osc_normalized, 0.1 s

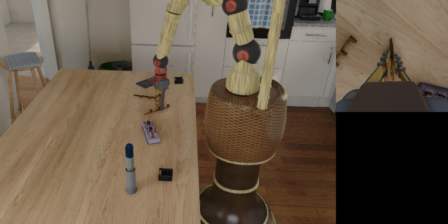R 445 -187 23, 0 0 -100, -59 81 0, 10. Base. Camera 330 1503 944, 4 -87 -49, -100 -5 1

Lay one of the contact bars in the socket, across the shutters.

[0.003, 0.002, 0.044, 0.000, 0.000, 0.000, 0.88, 0.000, 0.000, 0.000]
